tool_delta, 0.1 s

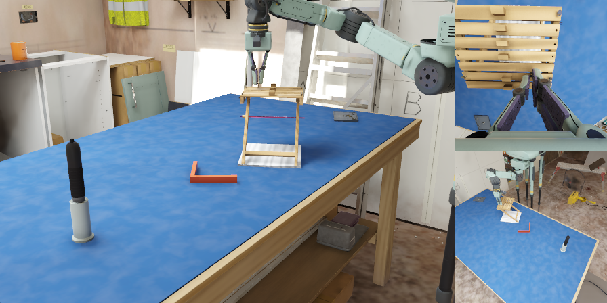R 96 290 1620, 1 100 1, -99 1 13, 5. Base. Camera 529, 0 32 95, 100 1 0

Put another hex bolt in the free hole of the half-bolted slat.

R515508490500499491495 B500500500
